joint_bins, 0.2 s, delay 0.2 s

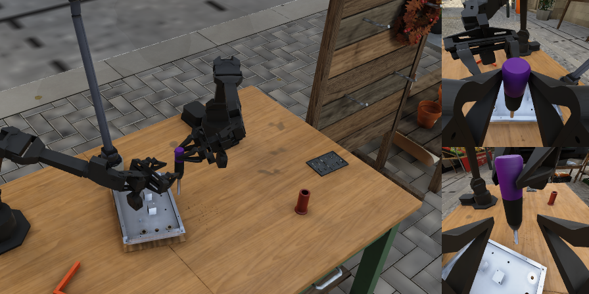R joints 41 18 85 75 53 88, 371 12 1017, -10 94 -34, 99 11 0, 60. L joints 32 19 76 70 80 88, 363 53 1056, -38 -86 -35, -91 41 0, 31. Camera 1455 -764 2194, -58 52 -63, 63 77 7

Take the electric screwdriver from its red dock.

135 136 120 128 122 129 231 128 128 128 128 128 128 83
